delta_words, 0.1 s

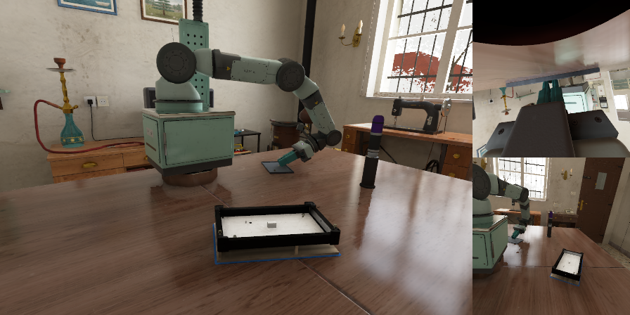R 192 284 974, -86 49 -11, 12 0 -99, 6. Camera 307, 0 27 96, 100 -2 0

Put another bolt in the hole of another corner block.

R right 5 up 18 near 5 tipaway 0 close 2
